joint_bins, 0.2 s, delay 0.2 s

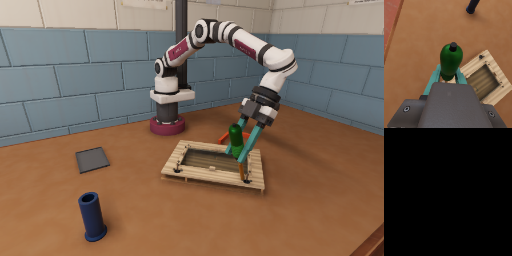R joints -6 56 55 -55 90 70, 532 -56 148, -1 -46 -89, -99 -12 8, 32. Camera 873 -397 426, -78 48 -40, 52 86 2

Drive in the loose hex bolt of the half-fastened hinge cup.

128 129 128 128 128 129 0
